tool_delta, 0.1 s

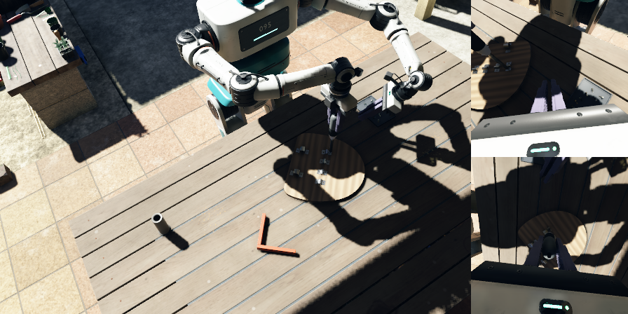R 226 1103 890, 0 100 0, 51 0 -86, 31. L 359 1212 1011, -61 78 14, 23 1 97, 10. Base. Camera 1287, -10 81 57, 99 12 0

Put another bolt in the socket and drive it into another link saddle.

R497500500501499500490 L475526485480472530501 B500500500
